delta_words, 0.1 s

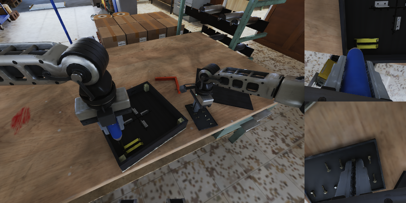R 211 492 392, 0 100 0, -21 0 98, 4. L -110 323 190, 0 100 0, 94 1 35, 31. Base. Head -1 48. Camera 1267, 0 75 67, 100 0 0

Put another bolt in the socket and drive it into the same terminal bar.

R left 1 down 1 tipaway 0 close 4 L down 4 tipaway 0 close 31 B500500500
